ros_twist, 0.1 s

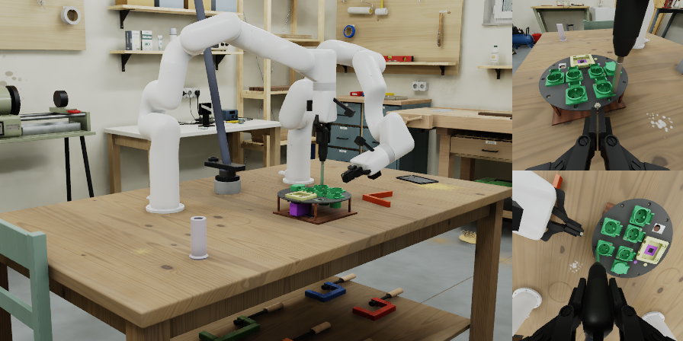R 390 80 240, 2 -1 -100, 26 -97 2, 31. L 445 154 104, -24 -90 -37, -97 26 0, 2. Camera 1681 -1496 498, -70 69 -18, 70 72 0

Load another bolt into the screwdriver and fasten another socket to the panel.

right_twist: {linear: {x: 0.001, y: 0.001, z: 0.011}, angular: {x: -0.02, y: 0.02, z: 0.11}}
right_gripper: {position: 0.000}
left_twist: {linear: {x: 0.000, y: 0.000, z: 0.000}, angular: {x: 0.00, y: 0.00, z: 0.00}}
left_gripper: {position: 0.000}
